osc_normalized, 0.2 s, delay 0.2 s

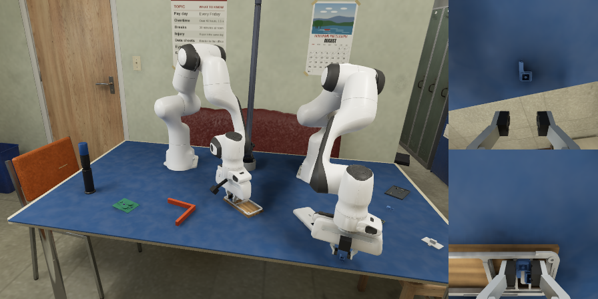R 380 -23 26, 0 0 -100, -69 -73 0, 16. L 682 375 51, 1 0 -100, 25 97 0, 30. Camera 1489 128 681, -92 -16 -36, -18 98 2

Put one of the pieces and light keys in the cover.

[0.000, 0.000, 0.000, 0.000, 0.000, 0.000, 0.24, 0.000, 0.000, 0.000, 0.000, 0.000, 0.000, 0.25]
